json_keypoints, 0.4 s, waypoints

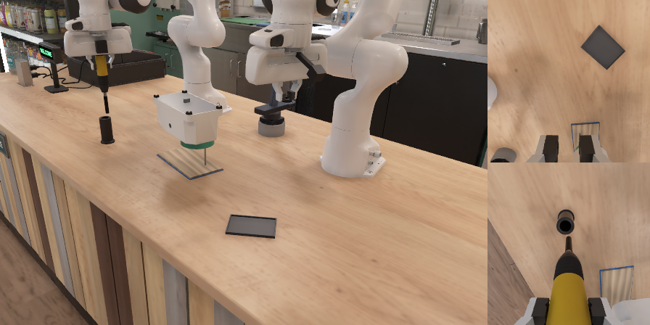R 495 -300 269, -1 1 -100, -96 29 1, 32. L 400 383 300, 0 0 -100, 97 -22 0, 17. Camera 1115 959 547, -65 -64 -42, -71 70 2
{"right": {"points": [495.9, -300.9, 388.9, 520.3, -307.7, 268.8, 470.2, -292.5, 269.1]}, "left": {"points": [400.1, 383.7, 419.5, 418.3, 379.2, 299.5, 382.0, 387.6, 299.5]}}

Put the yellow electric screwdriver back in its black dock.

{"right": {"points": [495.7, -320.8, 334.7, 505.3, -323.8, 214.7, 486.2, -317.9, 214.7]}, "left": {"points": [400.1, 383.5, 419.5, 418.2, 379.1, 299.5, 381.9, 387.4, 299.5]}}
